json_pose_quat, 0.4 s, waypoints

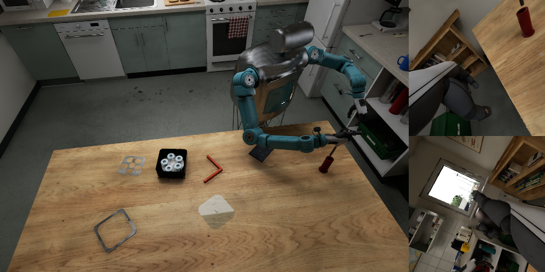R 567 27 1076, -24 92 31, 95 30 -14, 0, tips 67 95 79, 21 33 73, 5 34 66. L 480 291 903, 0 0 -100, -97 26 0, 32, tips 15 -15 124, 15 -79 125, 6 -43 74. Base. Camera 894 -956 1902, -58 33 -75, 52 86 -3
{"right": {"position": [0.567, 0.027, 1.076], "rotation": [0.676, -0.390, -0.437, -0.447], "gripper": 0.000, "thumb": [0.067, 0.095, 0.079], "index": [0.021, 0.033, 0.073], "middle": [0.005, 0.034, 0.066]}, "left": {"position": [0.480, 0.291, 0.903], "rotation": [0.001, -0.609, 0.793, 0.001], "gripper": 0.032, "thumb": [0.015, -0.015, 0.124], "index": [0.015, -0.079, 0.125], "middle": [0.006, -0.043, 0.074]}, "base": [0.000, 0.000, 0.000]}

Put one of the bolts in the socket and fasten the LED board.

{"right": {"position": [0.568, 0.027, 1.095], "rotation": [0.675, -0.392, -0.437, -0.447], "thumb": [0.065, 0.096, 0.080], "index": [0.022, 0.034, 0.067], "middle": [0.005, 0.035, 0.060]}, "left": {"position": [0.479, 0.291, 0.903]}}
